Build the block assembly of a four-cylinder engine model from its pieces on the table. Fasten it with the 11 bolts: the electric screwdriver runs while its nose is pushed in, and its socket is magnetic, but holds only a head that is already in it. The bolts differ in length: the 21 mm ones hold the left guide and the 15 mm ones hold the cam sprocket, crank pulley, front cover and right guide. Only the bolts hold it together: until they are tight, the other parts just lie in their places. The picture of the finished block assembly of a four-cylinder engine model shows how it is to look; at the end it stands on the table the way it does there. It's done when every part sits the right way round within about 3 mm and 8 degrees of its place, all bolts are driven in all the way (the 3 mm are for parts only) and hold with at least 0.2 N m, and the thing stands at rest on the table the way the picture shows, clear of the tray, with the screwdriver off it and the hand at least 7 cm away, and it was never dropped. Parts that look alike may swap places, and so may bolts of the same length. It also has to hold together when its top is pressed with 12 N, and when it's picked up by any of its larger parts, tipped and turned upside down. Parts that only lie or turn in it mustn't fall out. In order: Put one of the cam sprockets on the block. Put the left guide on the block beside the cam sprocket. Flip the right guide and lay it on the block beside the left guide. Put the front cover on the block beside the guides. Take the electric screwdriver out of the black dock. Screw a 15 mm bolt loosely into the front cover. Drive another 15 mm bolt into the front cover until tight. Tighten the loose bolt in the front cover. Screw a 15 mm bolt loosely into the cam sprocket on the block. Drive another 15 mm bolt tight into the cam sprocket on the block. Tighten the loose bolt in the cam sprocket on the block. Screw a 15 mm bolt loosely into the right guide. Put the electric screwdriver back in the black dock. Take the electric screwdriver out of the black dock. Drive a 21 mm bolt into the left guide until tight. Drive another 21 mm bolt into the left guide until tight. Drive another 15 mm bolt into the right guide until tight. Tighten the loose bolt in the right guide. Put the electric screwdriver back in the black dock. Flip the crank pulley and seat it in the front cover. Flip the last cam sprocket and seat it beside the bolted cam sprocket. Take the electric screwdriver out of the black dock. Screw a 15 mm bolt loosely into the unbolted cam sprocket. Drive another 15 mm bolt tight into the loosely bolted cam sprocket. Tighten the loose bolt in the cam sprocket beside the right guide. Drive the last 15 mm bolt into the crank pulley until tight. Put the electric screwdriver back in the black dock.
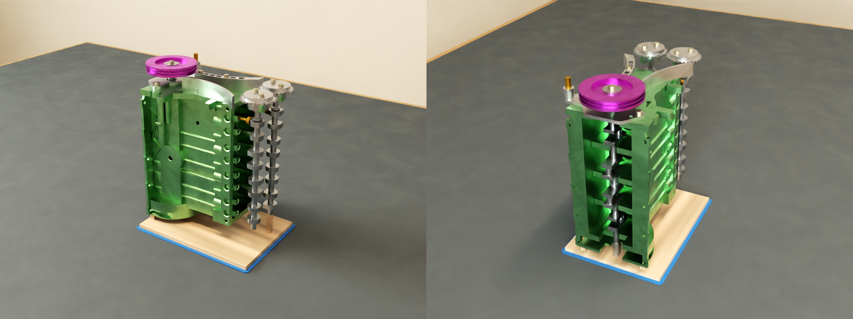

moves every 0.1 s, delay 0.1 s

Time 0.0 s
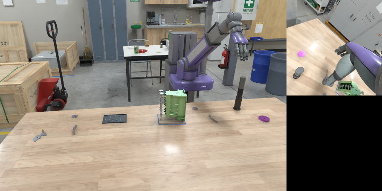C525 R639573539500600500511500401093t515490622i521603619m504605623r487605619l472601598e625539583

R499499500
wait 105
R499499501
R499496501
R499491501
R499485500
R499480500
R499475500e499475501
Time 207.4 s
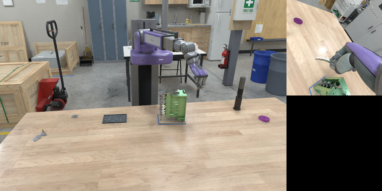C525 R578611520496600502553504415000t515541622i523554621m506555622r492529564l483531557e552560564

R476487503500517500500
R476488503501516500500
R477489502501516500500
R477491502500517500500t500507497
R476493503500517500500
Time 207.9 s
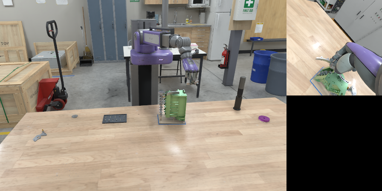C525 R566604522499600504524504403000t515541622i523554621m506555622r492529564l483531557e546554569

R475495503500517500500
R475496502500516500500
R476496502499516500500
R475497502499517500500
R474498503499517500500
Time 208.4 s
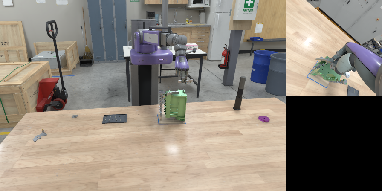C525 R555603523501600504498504400000t515540622i523554621m506555622r492529564l483531557e542553572

R473499503498516500500
R473500503498516501500t501508497
R473501503498517501500
R472502503498517501500
R477506503498513501500
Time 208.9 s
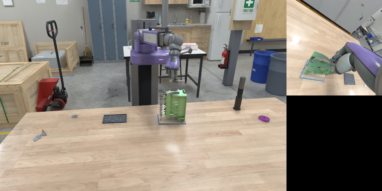C525 R541603524502600500467501406000t515540622i523554621m506555622r492529564l483531557e537554575

R485512502499508501500
R493512501
R497506501500501500500
hold
hold
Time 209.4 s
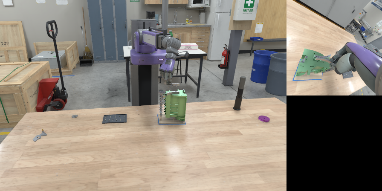C525 R536607525501600499457499410000t515540622i523554621m506555622r492529564l483531557e536558576

hold
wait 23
R499503501499501500500
R499508501498502500500
R499513501498502500500
R498515501
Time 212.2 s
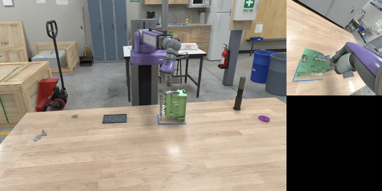C525 R536610525501600497455498410000t515540622i523554621m506555622r492529564l483531557e536561576

R499514501499501500500
R499512501
R500507501
R499503501
hold
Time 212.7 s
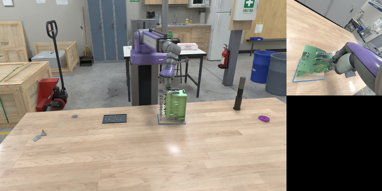C525 R536615525501600496455497411000t515540622i523554621m506555622r492529564l483531557e537565577

hold
Rt501507498
hold
hold
Rt501508497i499496499
hold
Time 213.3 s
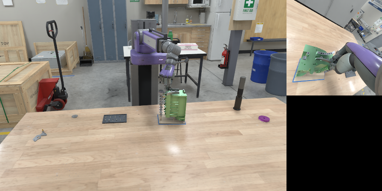C525 R536615525501600496455497411000t515540622i523554621m506555622r492529564l483531557e537565577

hold
Rm499496498
hold
hold
Rm500496499
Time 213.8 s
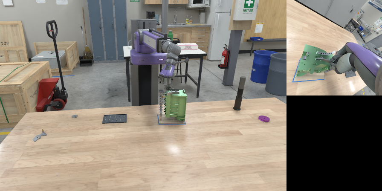C525 R536615525501600496455497411000t515540622i523554621m506554622r492529564l483531557e537565577

hold
Rt500508497
Rm500496498
hold
hold
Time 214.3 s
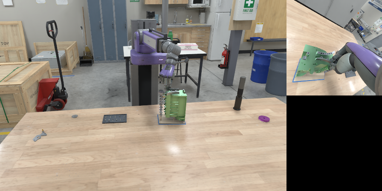C525 R536615525501600496455497411000t515540622i523554621m506554623r492529564l483531557e537565577

R500501501501500500500
R501503501502500500500
R500503500
hold
R498500500
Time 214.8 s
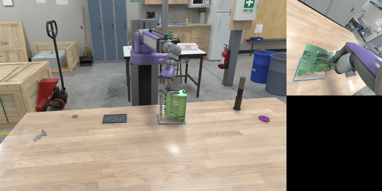C525 R536616525501600498455498411000t515540622i523554621m506554623r492529564l483531557e537565576

hold
R499501500
R499501500
R498501500
hold
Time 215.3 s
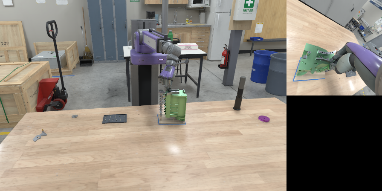C525 R536617525501600498455499411000t515540622i523554621m506554623r492529564l483531557e537566576

R498500500
R499501500
hold
R499499501t501508497i500497499
hold
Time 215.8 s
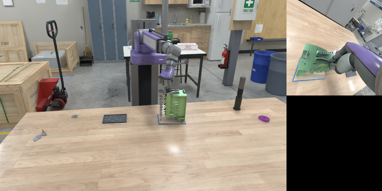C525 R536618525501600498455498411000t515540622i523554621m506554622r492529564l483531557e537566576

hold
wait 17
Rt501507497
Rt500503499i500499499m500499499r500500499
Rt500499500i500501500m500501500r500500501l500500501
Rr499500500l499500500
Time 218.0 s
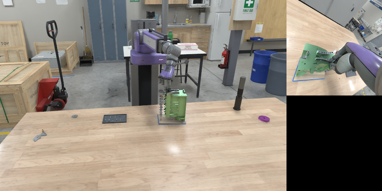C525 R536617525501600498455499411000t515540622i524554621m506555622r492529565l483531557e536566576

Rt500499500i500501500m500501500r500500499l500500499
Rt500499500i500501500m500501500r500500499l501500500
Rt500497500i500503501m500503500l501500500
Rt500496500i500505501m500504500r500500503l500500504
Rr500501507l500500505
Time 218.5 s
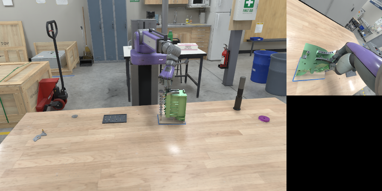C525 R536617525501600498455499411005t515537622i524557622m506558623r492529565l483531557e536566576

Rr500501505l500501510
Ri500501500m500501500l500500505
Ri500501500r499502507l499501505
Rl499502504
Rr499501504
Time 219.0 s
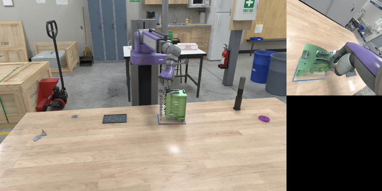C525 R536617525501600498455498411011t514535622i524560622m506560623r491531576l482532567e536566576

Rr500500502l500501504
Rr500500501
Rl501500501
Rl501500501
R499498500
R499494500l500500501
R499489500
R497484500
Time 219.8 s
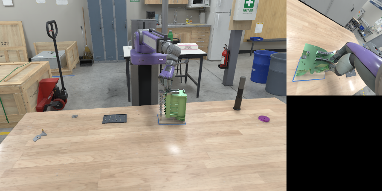C525 R536616524501600498455498411011t514535622i524561623m506560623r491531578l482532570e536565576

R495481500
R491480498
R490484498
R493490498
hold
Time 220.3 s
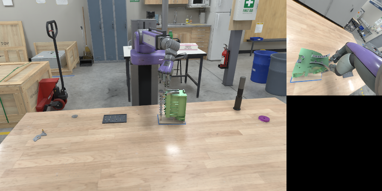C525 R533608524501600498455499411011t514535622i524561623m506560623r491531578l482532570e534558575

hold
R499500501
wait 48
B501499500
B504493500
B511483500
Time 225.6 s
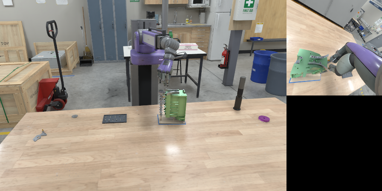C525 R532608523501600498455498411011t514535622i524561623m506560623r491531578l482532570e533558574

B520471500
B526461500
B530454499
B532452499
B531454500
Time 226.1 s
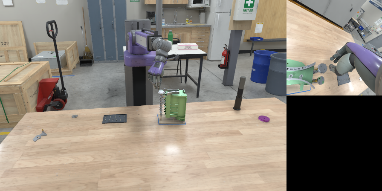C525 R516608511501600498455498411011t514535622i524561623m506560623r491531578l482532570e518558562

B527459500
B522467499
B515478500
B507490500
R501498502500500500500
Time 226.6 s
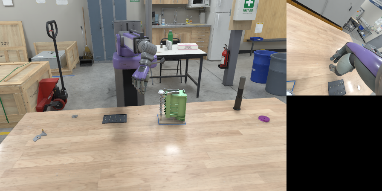C525 R497608495501600498455499411011t514535622i524561623m506560623r491531578l482532570e499558546

hold
hold
R499500500
hold
hold
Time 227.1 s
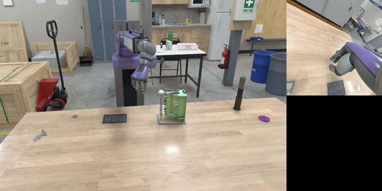C525 R497608495501600498454499411011t514535622i524561623m506560623r491531578l482532570e499558546

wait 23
Rm500501500
R490502500500502500500t501496500i500504501m500504501
R477506498500505500500
R463510498500509500500m500503500
R454512498500511500500t500498500
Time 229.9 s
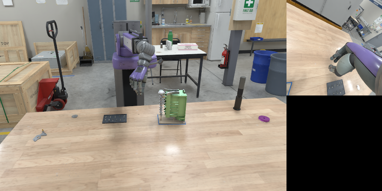C525 R491610494501600498451499413018t515531622i524564623m506564623r491531578l482532570e494560545

R449514498500512500500i500501500
R447516498500513500500
R446516498500513500500
R445515497500513501500
R445516496500513501500
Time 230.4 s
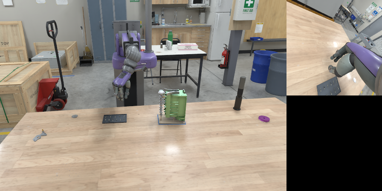C525 R466617493502600498433500425020t515530622i524565623m506565623r491531578l482532570e477567541

R446516496500513501500
R446515497500514501500
R446515498501514501500
R445515498501514500500
R445516498500513501500
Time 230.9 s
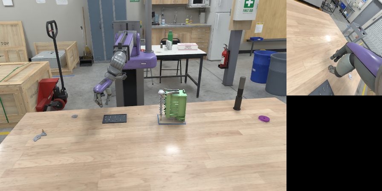C525 R442625491501600499419500441020t515530622i524565623m506565623r491531578l482532570e463572536

R444515498500513501500
R444515497500513501500
R445515496500513501500
R447516495500513501500
R448516496500513501500
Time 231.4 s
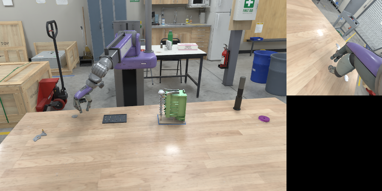C525 R412633490501600499407500462020t515530622i524565623m506565623r491531578l482532570e440580527

R447516496500514501500
R448515496500513500500
R447514496500513500500
R447514496500513501500
R447515497500513501500
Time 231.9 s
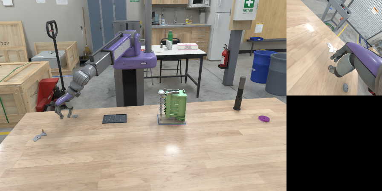C525 R386642488501600499401501484020t515530622i524565623m506565623r491531578l482532570e419587518

R447515497500513501500
R450514498500512501500
R455513497500511501500
R462511497500510500500
R468509498500508500500
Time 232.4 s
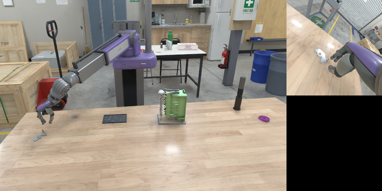C525 R363649486500600499400500503020t515530622i524565623m506565623r491531578l482532570e402593511

R474507498500506501500
R483504499500504501500
hold
hold
hold
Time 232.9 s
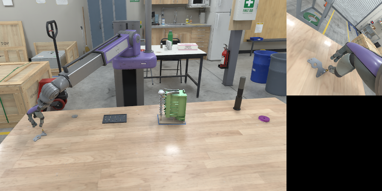C525 R352652485500600500401500513020t515530622i524565623m506565623r491531578l482532570e392596507

hold
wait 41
R501501501
R508507501
R515515502
R516519502
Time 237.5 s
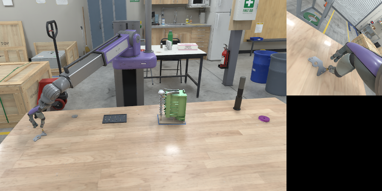C525 R354655485500600499401500513020t515530622i524565623m506565623r491531578l482532570e394599507

R511519502
R505516501500501500500
R501513501
R500507501
hold
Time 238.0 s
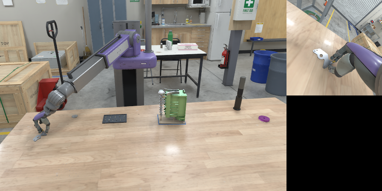C525 R357663486500600500401500514020t515530622i524565623m506565623r491531578l482532570e397605507

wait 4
Rt499500500
R500499500
R500498500
R500497501t499502500i500496499m500498500
Rt500505500i500493499m500495500
Rt500505500m500495500
Rt500505500i500498500m500495500
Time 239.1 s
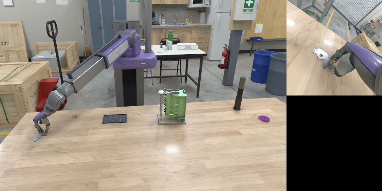C525 R357662486500600500401500514015t515532622i524561623m506563623r491531578l482532570e397605507

Rt500504500i500498500m500495500
Rt500504500i500495499m500495500
Rt500505500m500495500
Rt500501500i500499500m500499500
Rt501506498i499499500m500498499r500500498l501500499
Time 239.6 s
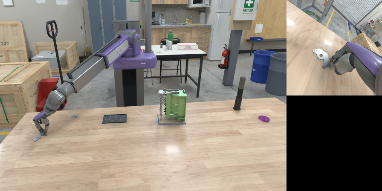C525 R357662486500600500401500514003t515538622i524557622m507556623r491531578l482532569e396605507

Rt501507497i499498500m500497498r500499496l501499496
Rt501508497i499496499m500495498
Rr500499496l501499496
Rr500499496l501499496
Rr500499496
Rr500499496l501500497
Rr500499496
hold
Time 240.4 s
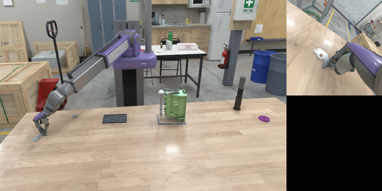C525 R357662486500600500401500514002t515538622i524556621m507555623r492529570l483531562e397605507

Rr500500497
R500498500
R500496500
R500494500
R500494501
R500494501
R500495501
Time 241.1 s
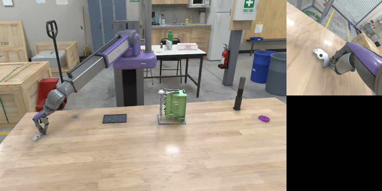C525 R357661486500600500401500514002t515538622i524556621m507555623r492529569l483531561e396603507

R500494501
R500494501
R500495501
hold
hold
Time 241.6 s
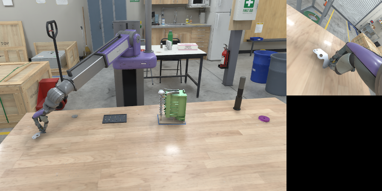C525 R357658486500600500401500514002t515538622i524556621m507555623r492529569l483531561e396602507

hold
hold
Ri499497499
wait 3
Rm499496498
hold
hold
Rm500497499
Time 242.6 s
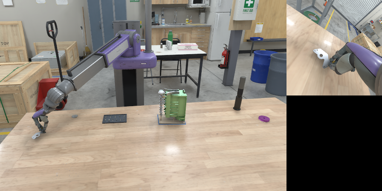C525 R357658486500600500401500514002t515538622i524556622m506554623r492529569l483531561e396602507

hold
hold
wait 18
Ri500498499
Rt500508497
hold
